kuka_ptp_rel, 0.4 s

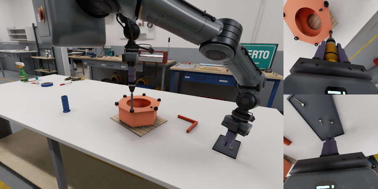R joints 64 41 -100 38 -70 14 -87, 462 -483 806, -21 10 -97, -9 -99 -8, 3. L joints 121 -15 -111 120 -50 12 -1, 232 -86 1060, 0 0 -100, -70 -71 0, 35. Torso joints 517. Base. Camera -178 -644 1221, 61 72 -33, 77 -64 2

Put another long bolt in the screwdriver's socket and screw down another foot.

R: PTP_REL {A1 -3.20, A2 12.29, A3 7.65, A4 22.62, A5 11.96, A6 7.79, A7 -4.05}
R: GRIP(0.2)
L: PTP_REL {A1 1.67, A2 6.37, A3 2.51, A4 -2.66, A5 -4.07, A6 5.86, A7 15.55}
L: GRIP(0.0)
SET_torso({t1 -0.8})
